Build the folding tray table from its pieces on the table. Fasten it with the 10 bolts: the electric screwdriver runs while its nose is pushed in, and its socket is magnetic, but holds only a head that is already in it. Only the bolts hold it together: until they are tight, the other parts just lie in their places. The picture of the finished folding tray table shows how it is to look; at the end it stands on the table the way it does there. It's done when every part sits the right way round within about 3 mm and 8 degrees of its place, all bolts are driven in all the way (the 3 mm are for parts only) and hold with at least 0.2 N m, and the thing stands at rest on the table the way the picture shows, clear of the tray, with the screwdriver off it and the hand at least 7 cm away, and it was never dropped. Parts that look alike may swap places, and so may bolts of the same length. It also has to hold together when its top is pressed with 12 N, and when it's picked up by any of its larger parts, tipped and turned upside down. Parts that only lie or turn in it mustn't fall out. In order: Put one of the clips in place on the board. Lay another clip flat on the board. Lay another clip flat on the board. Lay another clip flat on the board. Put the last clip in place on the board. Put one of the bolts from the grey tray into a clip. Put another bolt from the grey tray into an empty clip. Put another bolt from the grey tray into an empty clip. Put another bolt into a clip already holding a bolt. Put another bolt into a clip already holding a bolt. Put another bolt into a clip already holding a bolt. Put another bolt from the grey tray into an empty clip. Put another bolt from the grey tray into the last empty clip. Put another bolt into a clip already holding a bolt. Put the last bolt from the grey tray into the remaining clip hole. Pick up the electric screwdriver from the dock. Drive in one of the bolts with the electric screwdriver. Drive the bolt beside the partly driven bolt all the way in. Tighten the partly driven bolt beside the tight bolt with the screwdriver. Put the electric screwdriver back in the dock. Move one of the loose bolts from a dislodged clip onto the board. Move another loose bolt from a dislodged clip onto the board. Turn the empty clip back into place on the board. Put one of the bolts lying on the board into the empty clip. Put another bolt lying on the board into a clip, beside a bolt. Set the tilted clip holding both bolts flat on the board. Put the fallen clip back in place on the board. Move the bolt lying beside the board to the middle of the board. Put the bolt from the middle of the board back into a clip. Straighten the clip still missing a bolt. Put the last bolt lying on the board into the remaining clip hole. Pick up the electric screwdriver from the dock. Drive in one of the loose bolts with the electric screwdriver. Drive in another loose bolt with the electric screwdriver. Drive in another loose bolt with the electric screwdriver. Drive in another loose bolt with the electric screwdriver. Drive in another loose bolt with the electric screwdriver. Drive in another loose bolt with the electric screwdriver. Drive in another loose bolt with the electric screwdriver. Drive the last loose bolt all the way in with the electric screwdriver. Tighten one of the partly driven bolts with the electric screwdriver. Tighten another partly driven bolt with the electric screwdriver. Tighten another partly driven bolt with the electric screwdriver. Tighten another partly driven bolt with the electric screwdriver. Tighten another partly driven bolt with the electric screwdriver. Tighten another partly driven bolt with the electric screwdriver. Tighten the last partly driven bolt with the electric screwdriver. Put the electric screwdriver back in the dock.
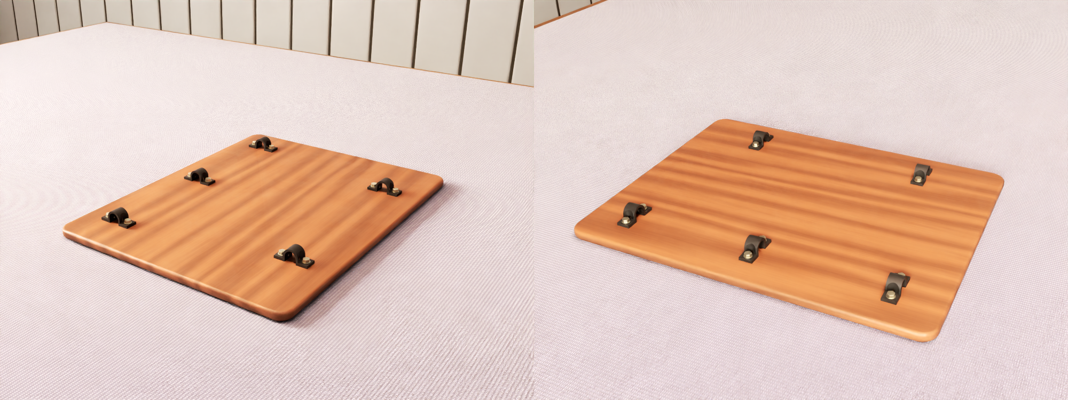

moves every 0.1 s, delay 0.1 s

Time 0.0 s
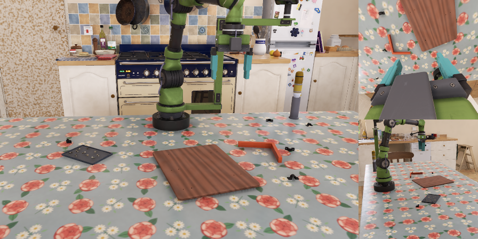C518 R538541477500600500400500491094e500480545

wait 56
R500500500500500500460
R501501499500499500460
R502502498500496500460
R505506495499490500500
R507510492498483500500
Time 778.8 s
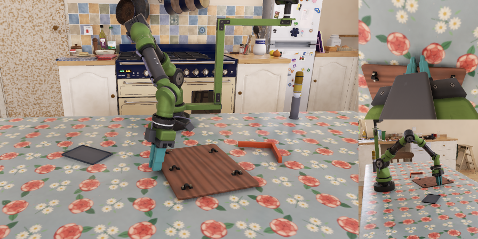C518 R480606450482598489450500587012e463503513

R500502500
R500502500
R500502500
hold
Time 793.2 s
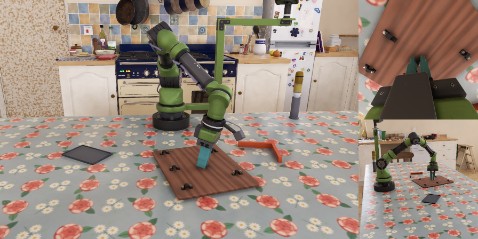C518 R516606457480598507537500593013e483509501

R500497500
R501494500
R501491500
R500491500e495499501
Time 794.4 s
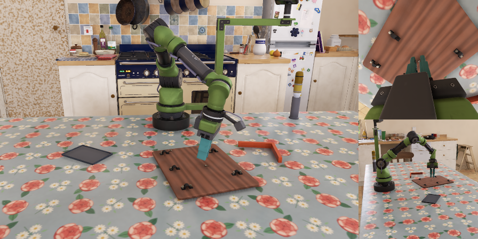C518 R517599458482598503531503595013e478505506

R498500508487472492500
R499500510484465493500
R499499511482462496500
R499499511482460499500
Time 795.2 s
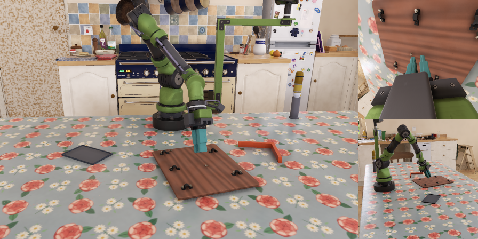C518 R516598466512589455437541565013e461494525

R501498502484460512500
R502499501485461514500
R502500500487461516500
R503500498488461517500
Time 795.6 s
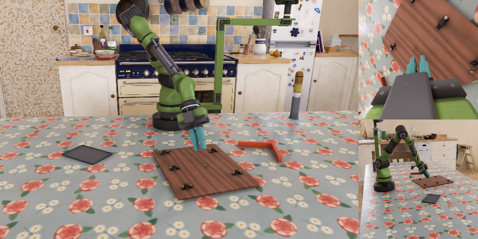C518 R516597467525581447407535509013e456495527

R503500496490460517500
R504501495492460517500
R504501493494459516500
R505500490496458515500
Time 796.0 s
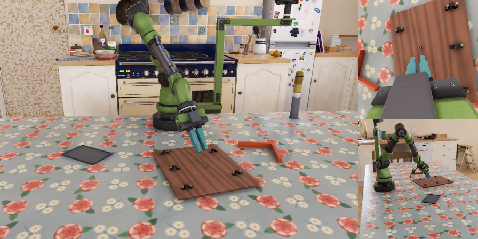C518 R518598465534582454414509451013e468490528

R506498488498458513500
R506499488500458512500
R504502489503459510500
R504502489504463507500
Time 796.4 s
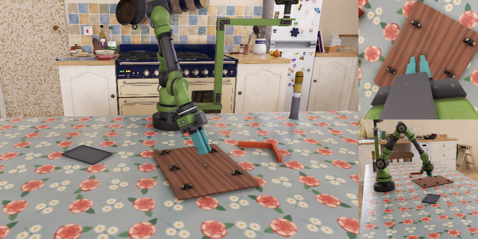C518 R520598460540588477459495409013e481490522

R504502491504470504500
R504502493504478502500
R503504496503487501500
R501507498501494500500
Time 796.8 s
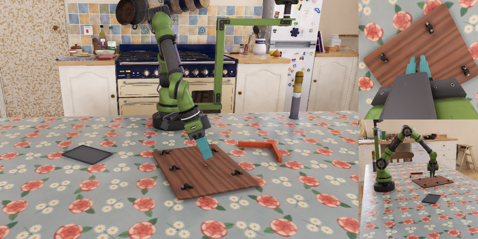C518 R522598456541591499498499400013e481496513

R500507499
R500506499500500500500
hold
hold
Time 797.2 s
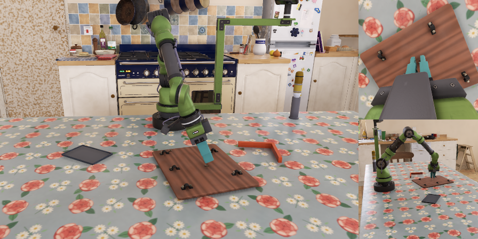C518 R522601456541591500502500400013e481498512

hold
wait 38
R500500500500500499500
R500501500500500495500
R500502500501500490500
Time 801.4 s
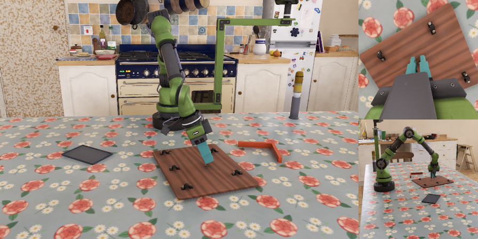C518 R522601456542591500501500400013e479498512

R500502500501499486500
R500501500500499484500
R500502500500500484500
R500502500501500484500
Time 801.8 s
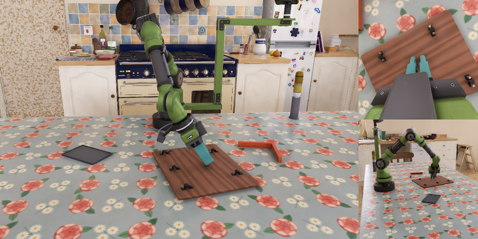C518 R522602456559581501502500400013e468504509

R499502500501500484500
R498502500501500485500
R499501500500500488500
R499501500500500491500
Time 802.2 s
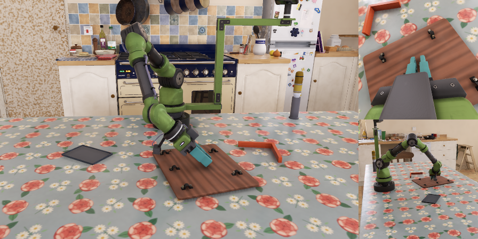C518 R522603456576566502502500400013e456513508

R499501500500500495500
R500502500500500498500
R500503500
R500503500
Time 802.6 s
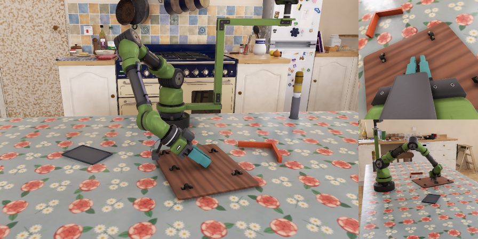C518 R521603456580560502502500400013e454516507

R500502500
R500503500
R500504500
R500500500500500500500
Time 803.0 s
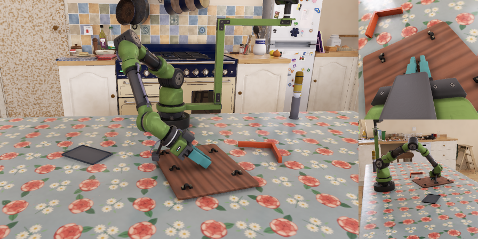C518 R522604456580560502502500400013e454516507

hold
hold
hold
hold
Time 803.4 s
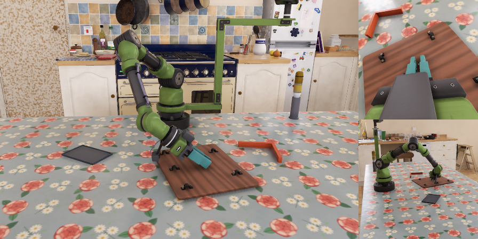C518 R522604456580560502502500400013e454516507

hold
R500500500500500500487
hold
hold
hold
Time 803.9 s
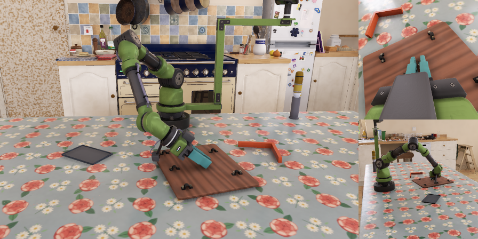C518 R522604456580560502502500400012e454516507

hold
hold
hold
hold
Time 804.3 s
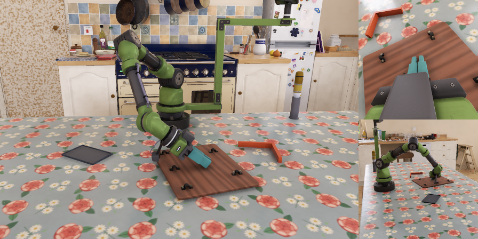C518 R522604456580560502502500400006e454516507

hold
hold
hold
hold
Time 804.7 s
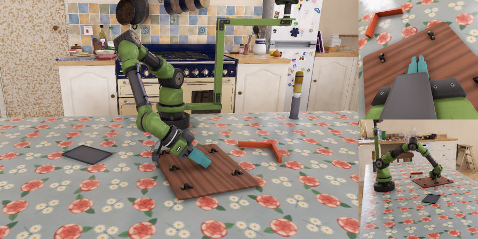C518 R522604456580560502502500400006e454516507

hold
hold
hold
hold
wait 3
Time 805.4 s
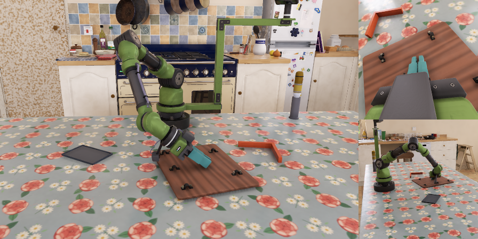C518 R522604456580560502502500400006e454516507

R500498500
R500495500
R500493500
R500491500
R500491500
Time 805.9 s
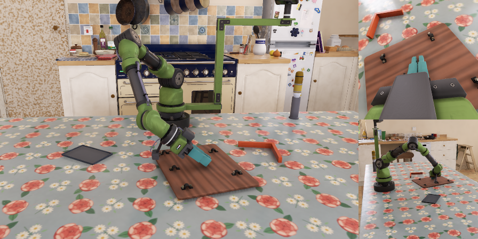C518 R522602456580560502502500400006e454514508

R500492500
R500493500
R500492500
R499489500500500501500
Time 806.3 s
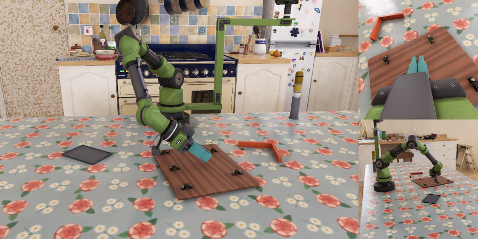C518 R522598456580560502502500400006e455512509

R498487500499500503500
R496492500497499508500
R493499499495498515500
R488504498493496524500
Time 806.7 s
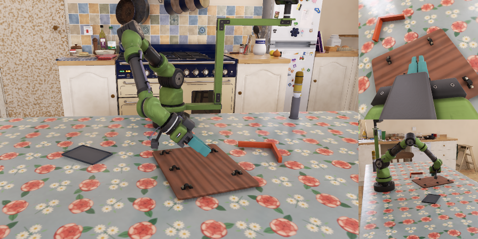C518 R521594456576565501503498400006e457507512

R483505497491495532500
R479505497491494537500
R477504497492493540500
R476502497494492540500
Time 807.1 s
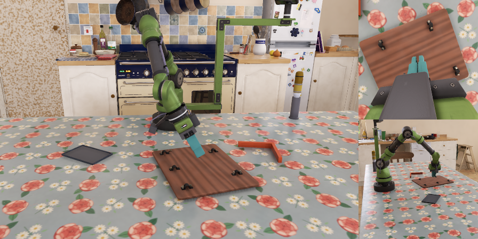C518 R513596455536593496514490402006e480494517

R477500497496492538500
R481500497498493531500
R487501498499495524500
R492506499500498515500
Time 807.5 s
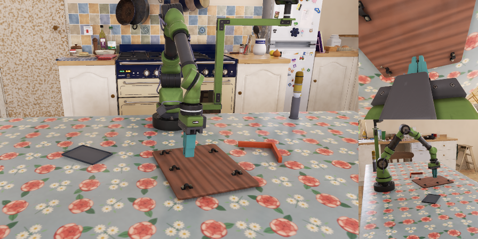C518 R504596454488599493529496404006e496493517

R496512500500499507500
R498512500
R500510500
hold
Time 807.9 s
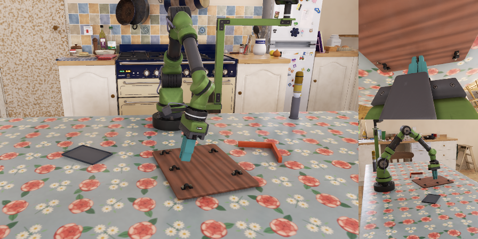C518 R503600454478597493530500405006e498495515

hold
hold
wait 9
R500501500
R499502500
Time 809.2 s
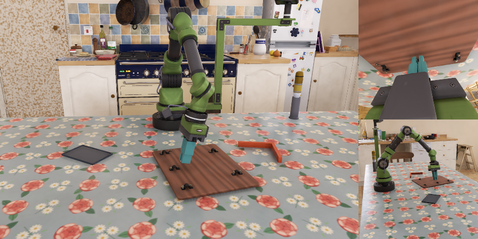C518 R503601454478597493530499405006e498495515

R497503499
R496503498
R496504498
R496504498
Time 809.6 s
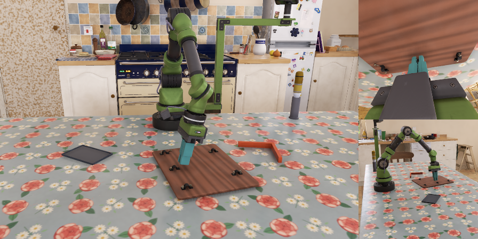C518 R501603453479597493530499405006e498496514

R496504498
R497503499
R498503500
R499503500
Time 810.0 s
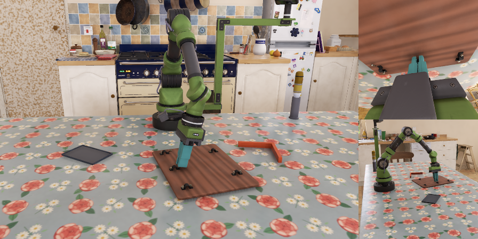C518 R500604453479597493530499405006e497497513

hold
R500501500
R500502500
hold
